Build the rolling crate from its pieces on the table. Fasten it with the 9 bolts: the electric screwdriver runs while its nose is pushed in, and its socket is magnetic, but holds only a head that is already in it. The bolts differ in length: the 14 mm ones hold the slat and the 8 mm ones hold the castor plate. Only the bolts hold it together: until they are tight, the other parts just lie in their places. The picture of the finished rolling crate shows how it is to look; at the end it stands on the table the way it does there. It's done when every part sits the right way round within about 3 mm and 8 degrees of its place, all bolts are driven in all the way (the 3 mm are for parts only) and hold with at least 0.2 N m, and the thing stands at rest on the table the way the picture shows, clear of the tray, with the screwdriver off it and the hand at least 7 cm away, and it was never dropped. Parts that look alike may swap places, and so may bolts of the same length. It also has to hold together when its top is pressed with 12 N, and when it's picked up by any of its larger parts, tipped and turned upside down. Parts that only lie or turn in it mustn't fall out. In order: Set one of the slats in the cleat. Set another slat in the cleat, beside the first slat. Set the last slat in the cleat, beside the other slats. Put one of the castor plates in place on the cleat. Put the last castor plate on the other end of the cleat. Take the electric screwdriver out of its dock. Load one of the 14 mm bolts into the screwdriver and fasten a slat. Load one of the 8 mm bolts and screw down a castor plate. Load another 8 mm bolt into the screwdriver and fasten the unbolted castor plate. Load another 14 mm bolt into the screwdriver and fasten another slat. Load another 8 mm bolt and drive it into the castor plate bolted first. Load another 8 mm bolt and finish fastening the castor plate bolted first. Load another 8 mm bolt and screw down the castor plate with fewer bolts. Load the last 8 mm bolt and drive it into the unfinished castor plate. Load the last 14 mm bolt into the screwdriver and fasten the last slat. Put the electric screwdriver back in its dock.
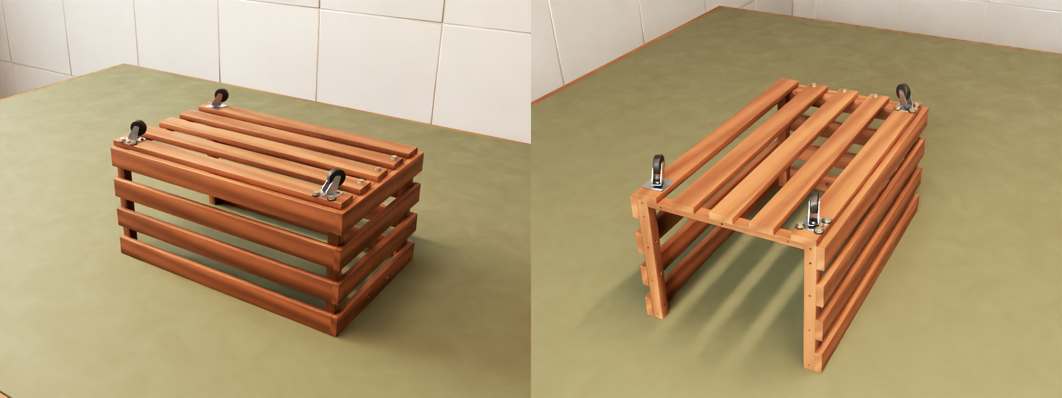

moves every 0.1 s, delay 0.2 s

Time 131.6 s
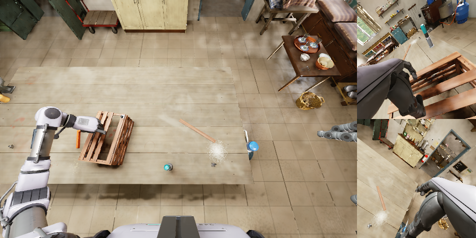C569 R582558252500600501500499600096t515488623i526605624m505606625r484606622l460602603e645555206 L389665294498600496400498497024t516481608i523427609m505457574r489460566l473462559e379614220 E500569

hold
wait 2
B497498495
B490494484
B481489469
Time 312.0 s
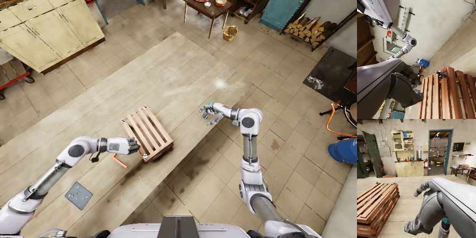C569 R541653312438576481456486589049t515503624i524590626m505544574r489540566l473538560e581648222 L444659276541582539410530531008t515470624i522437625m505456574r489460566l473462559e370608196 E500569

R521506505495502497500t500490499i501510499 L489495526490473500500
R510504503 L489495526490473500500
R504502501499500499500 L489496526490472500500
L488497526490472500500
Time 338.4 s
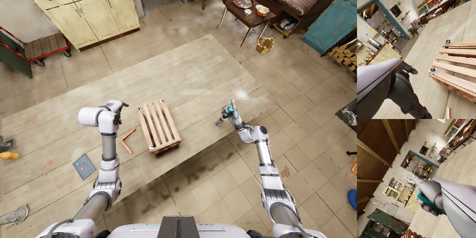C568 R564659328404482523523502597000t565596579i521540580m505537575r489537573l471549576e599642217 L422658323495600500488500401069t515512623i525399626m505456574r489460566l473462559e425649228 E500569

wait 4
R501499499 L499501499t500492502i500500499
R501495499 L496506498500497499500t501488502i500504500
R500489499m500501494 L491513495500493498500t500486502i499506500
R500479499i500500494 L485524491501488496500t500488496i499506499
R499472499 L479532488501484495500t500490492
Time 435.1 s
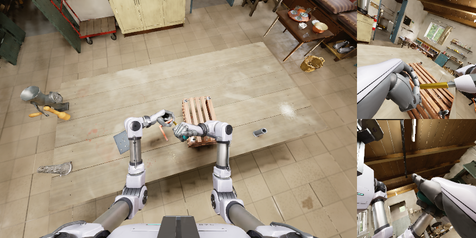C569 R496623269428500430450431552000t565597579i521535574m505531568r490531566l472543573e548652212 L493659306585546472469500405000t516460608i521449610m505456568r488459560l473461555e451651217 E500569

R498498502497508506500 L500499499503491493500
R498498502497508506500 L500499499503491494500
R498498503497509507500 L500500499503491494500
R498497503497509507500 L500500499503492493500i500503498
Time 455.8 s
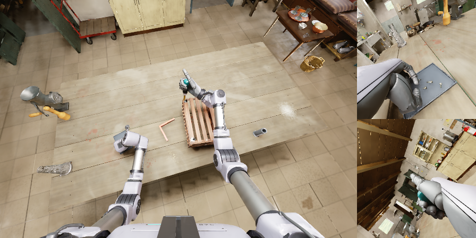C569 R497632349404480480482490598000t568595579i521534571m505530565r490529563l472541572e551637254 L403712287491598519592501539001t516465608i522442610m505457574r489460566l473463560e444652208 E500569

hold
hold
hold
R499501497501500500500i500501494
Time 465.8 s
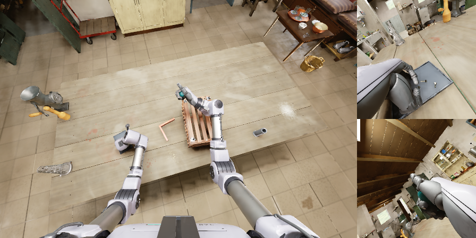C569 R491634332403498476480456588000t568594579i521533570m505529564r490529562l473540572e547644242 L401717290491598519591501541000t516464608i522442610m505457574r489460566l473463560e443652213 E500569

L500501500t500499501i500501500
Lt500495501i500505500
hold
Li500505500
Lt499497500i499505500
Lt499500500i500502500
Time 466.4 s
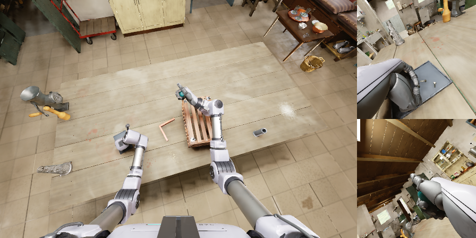C569 R491635332403498476480456588000t568594579i521533570m505529564r490529562l473540572e547644242 L401717290491598519591500541000t516461608i522446610m505457574r489460566l473463560e443652213 E500569

Lt500499499i500502498m500500499r500500499l500500499
Li500501498m500500497r500500497l500500498
L500501499l500500497
Lm500500497r500500497
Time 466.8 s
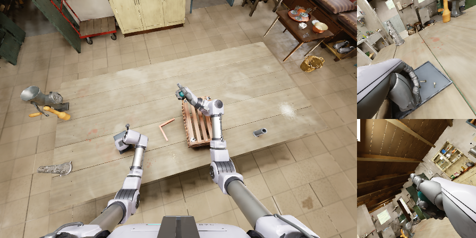C569 R491634332403498476480456588000t568594579i521533570m505529564r490529562l473540572e547644242 L401717290491598519591500541000t516460608i521448610m505456574r489460566l473463560e443652213 E500569

Lm500500497l500499498
Lr500499498
Ll500499499
hold
hold
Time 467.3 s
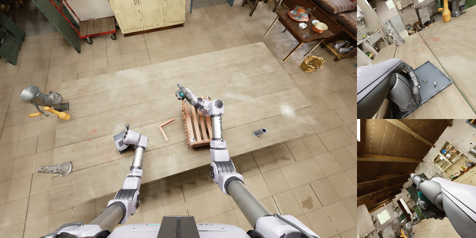C569 R491634332403498476480456588000t568594579i521533570m505529564r490529562l473540572e547644242 L401717290491598519591500541000t516460608i521448609m505456569r489459562l473462556e443652213 E500569

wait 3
L500499500m500500499l500500499
L500498500i500502499r500500499
L500496500
L500493500
L500491501
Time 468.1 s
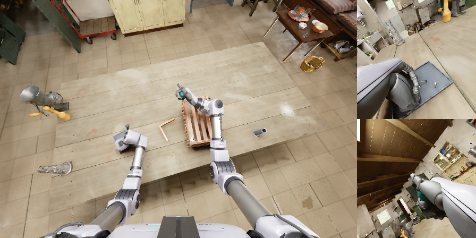C569 R491634332403498476480456588000t568594579i521533570m505529564r490529562l473540572e547644242 L401717290491598519591501541000t516460608i521448609m505456568r488459561l473461555e443652213 E500569

L501489501
L501488501
L500489500
L499493500
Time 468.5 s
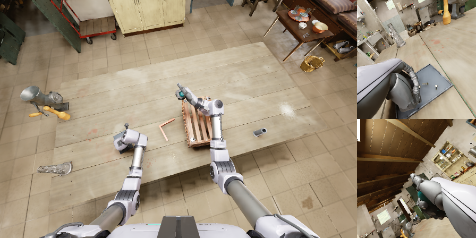C569 R491634332403498476480456588000t568594579i521533570m505529564r490529562l473540572e547644242 L401712290491598519591500541000t516460608i521448609m505456568r488459560l473461555e443652212 E500569

hold
L500500500
hold
hold
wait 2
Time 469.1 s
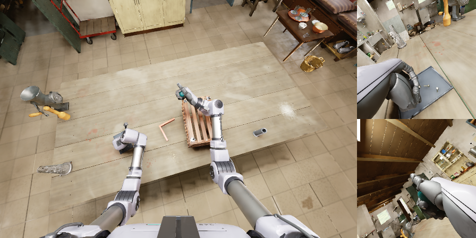C569 R491634332403498476480456588000t568594579i521533570m505529564r490529562l473540572e547644242 L401710290491598519591501541000t516460608i521448609m505456568r488459560l473461555e443652211 E500569

hold
hold
hold
hold
hold
Lt501498499
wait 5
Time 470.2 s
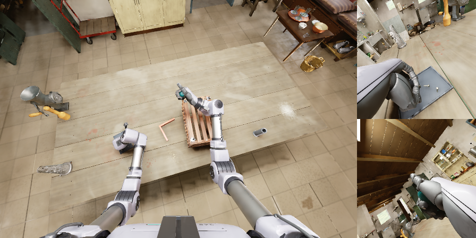C569 R491634332403498476480456588000t568594579i521533570m505529564r490529562l473540572e547644242 L401710290491598519591501541000t516460608i521448609m505456568r488459560l473461555e443652211 E500569

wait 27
R500499500 L503498501500502498500
R500497499 L508495503501505496500
R499494498 L515490504502510493500
R499491496500499499500 L521485505502516489500
R500489492500497500500 L526482507503521486500
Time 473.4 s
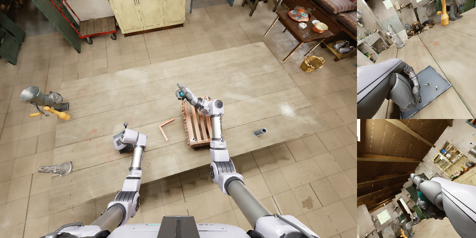C569 R491634332403498476480456588000t568594579i521533570m505529564r490529562l473540572e547644241 L403709290494598519593498538000t516460608i521448609m505456568r488459560l473461555e443652210 E500569

R500487489500494501500 L531479509503524484500
R502488485499491502500 L534478509503525484500
R503488483499489502500 L534479510504525483500
R504490480499487503500 L535481511504526482500
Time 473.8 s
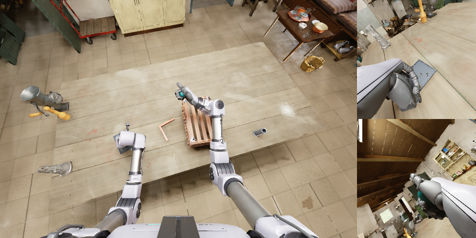C569 R490630328404497472476457587000t568594579i521533570m505529564r490529562l473540572e547645240 L415702293519596521597479510000t516460608i521448609m505456568r488459560l473461555e445652204 E500569

R504491479499486503500 L536483511504526482500
R504492481498486503500 L535484511503525483500
R504493480498486503500 L536484510503526483500
R504494480499486504500 L535484512504526483500
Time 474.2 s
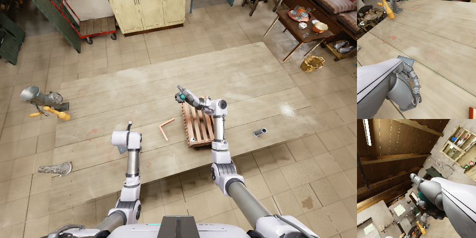C569 R492625319411492456463457583000t568594579i521533570m505529564r490529561l473540572e549645240 L431693297548587513586456473000t516460608i521448609m505456568r488459560l473461555e444652203 E500569

R504495479499486504500 L536486512503526482500
R504495480498486503500 L535488513503525482500
R503496480498486503500 L535488513503525483500
R503497481499486503500 L535489513503525483500
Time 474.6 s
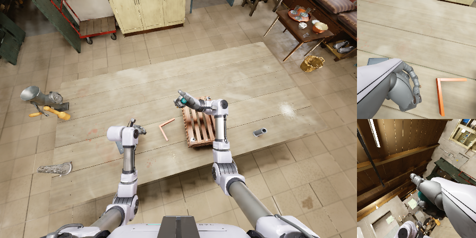C569 R494623310422485439450457575000t568594579i521533570m505529564r490529561l473540572e550645240 L448686300569572493556440443000t516460608i521448609m505456568r488459560l473461555e441652209 E500569

R504498480499486504500 L536489513503525482500
R505498480499486504500 L537490514503525482500
R504498480499487503500r500502495l500500497 L537491513503525483500
R503498483499489502500 L537491513503525484500
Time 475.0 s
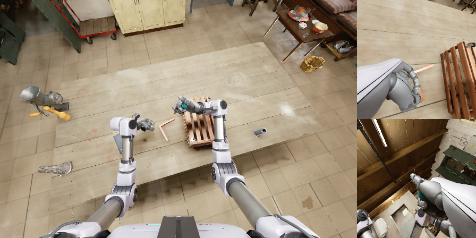C569 R496621300437479425437457565000t568594579i521533570m505529563r490529561l473540572e549645240 L463681305578554468515434426000t516460608i521448609m505456568r488459560l473461555e439651220 E500569

R502498487499491502500 L536492512503523484500
R501499492500494502500 L532490510503519487500
R501499496 L526487506502514490500
L517487503501508494500
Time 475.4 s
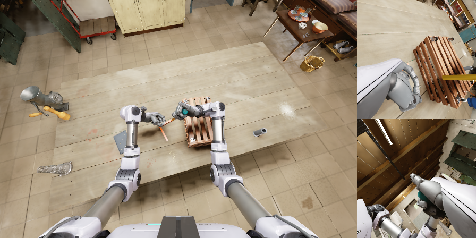C569 R498620292451475417429456555000t568594579i521533570m505529563r490528561l473540572e548645239 L479677309573537442472439426000t516460608i521448609m505456568r488459560l473461555e443647236 E500569

L511488500
R500500500 L505491499500501500500
L502495499
hold
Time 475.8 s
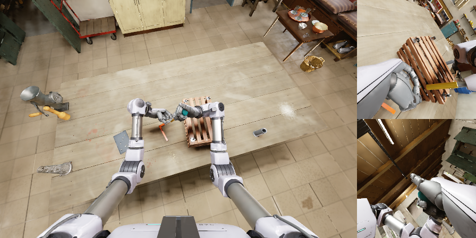C569 R498620291453474416429455554000t568594579i521533570m505529563r490528561l473540572e547645239 L487671310567531433456444430000t516460608i521448609m505456568r488459560l473461555e448644243 E500569

R500500500500500501500 L500499500
hold
hold
hold
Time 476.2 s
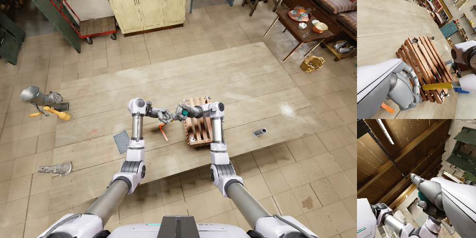C569 R498620291453474416429455554000t568594579i521533570m505529563r490528561l473540572e547645239 L488670309567531433456444430000t516460608i521448609m505456568r488459560l473461555e448644243 E500569

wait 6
Li500501500
hold
hold
hold
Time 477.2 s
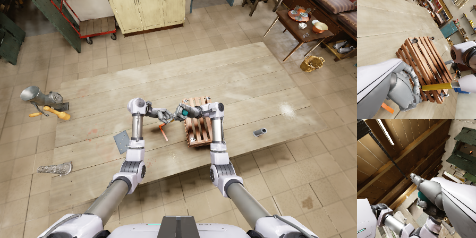C569 R498620291453473416429455554000t568594579i521533570m505529563r490528561l473540572e547645239 L488669309567531433456444430000t516460608i521448609m505456568r488459560l473461555e448644243 E500569

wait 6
L500499499
L500498497
L500498498
L500498499
L501497500
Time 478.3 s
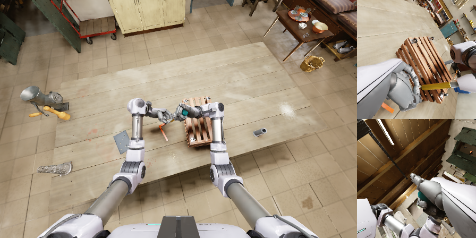C569 R498620291453473416429455554000t568594579i521533570m505529563r490528561l473540572e547645239 L488669309567531433456444430000t516460608i521448609m505456568r488459560l473461555e448644242 E500569

hold
L500499500
L500499500
L501498501i500502499
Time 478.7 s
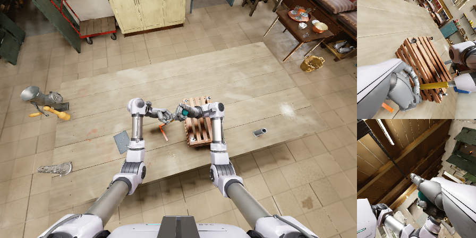C569 R498620291453473416429455554000t568594579i521533570m505529563r490528561l473540572e547645239 L488668309567531433456444430000t516460608i521448609m505456568r488459560l473461555e449644242 E500569

L501498501500499500500
R499499501499504500500 L500498500502495499500
R497498501497508501500 L499499499504492499500
R497499501496510501500 L499500498504490499500
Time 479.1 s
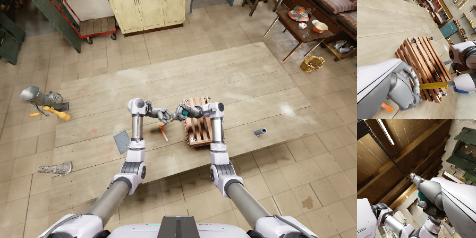C569 R498620291453474416429454554000t568594579i521533570m505529563r490528561l473540572e547645239 L488668309567531433456444430000t516460608i521448610m505456568r488459560l473461555e449644242 E500569

R497499502496510501500i500501494 L500499499504490498500
R497499503496511501500 L500499499504490498500
R497499503496511502500 L500499499504490498500
R498498502496510502500 L500500499504490499500
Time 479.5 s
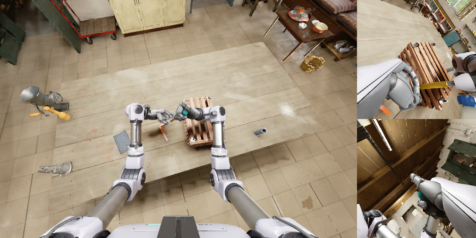C569 R497619292443469424438456565000t568594579i521533570m505529563r490528561l473540572e548648233 L488668309576534445465449421000t516460608i521448610m505456568r488459560l473461555e448647235 E500569

R498498502496510501500 L500500499504489499500
R497498502496510501500r500502495 L499500499504489498500
R497498503496510501500 L499500499504490498500
R498498503496510501500 L499500499504490499500
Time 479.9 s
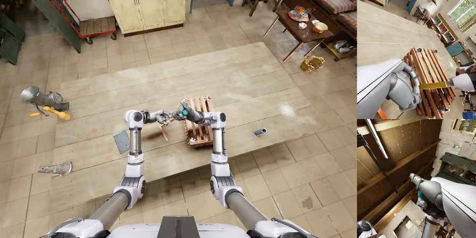C569 R495619294433463436449459576000t568594579i521533570m505529563r490528561l473540572e547650226 L488667309584535459477455414000t516460608i521448609m505456568r488459560l473461555e449650226 E500569

R499499503496511501500 L500500499504490499500
R498499503496511501500 L500500498504490499500
R498498503497510501500 L500500499503490499500
L500500499502494499500
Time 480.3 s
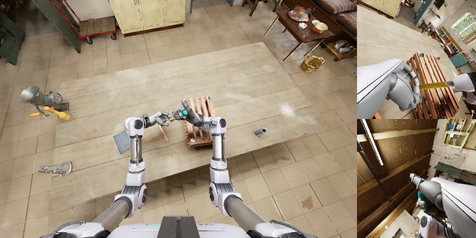C569 R494618296425458449463463585000t568594579i521533569m505529563r490528561l473540572e546651219 L488668309590535474489461409000t516460608i521448609m505456568r488459560l473461555e450651218 E500569

R500499500500502500500
hold
Rl500500497
L500501501
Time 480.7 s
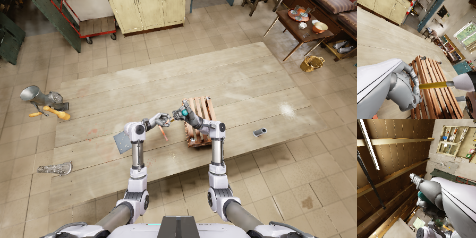C569 R494618297421456457471466589000t568594579i521533569m505529563r490528561l473540571e544651215 L488668309592535483497464407000t516460608i521448610m505456568r488459560l473461555e453652213 E500569

L499502501
L498503501
L498504500
L499504500t500497499
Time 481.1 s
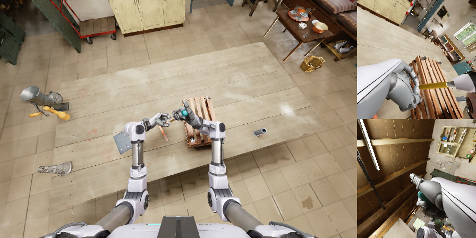C569 R494618297421456457471466589000t568594579i521533569m505529563r490528561l473540571e544651214 L488668309592535483497464407000t516460608i521448609m505456568r488459560l473461555e452652213 E500569

L499504500i500502499
Lt500499500
hold
Lt500499499
